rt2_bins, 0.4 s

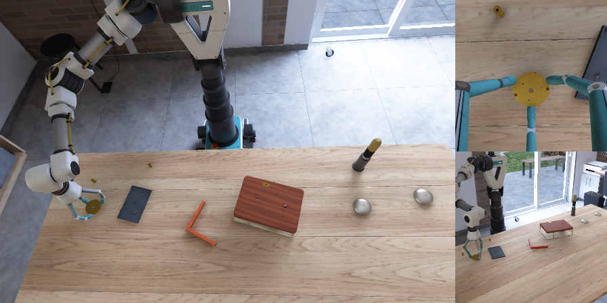R 604 -488 804, 0 0 -100, 52 85 0, 57, tips 0 -35 198, 30 18 199, -30 18 199. Base. Camera 937 162 1808, -49 -8 -86, -2 100 -9

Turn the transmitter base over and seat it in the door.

0 129 184 142 128 128 135 193 128 128 128 128 128 128 128 128 128 128 128 128
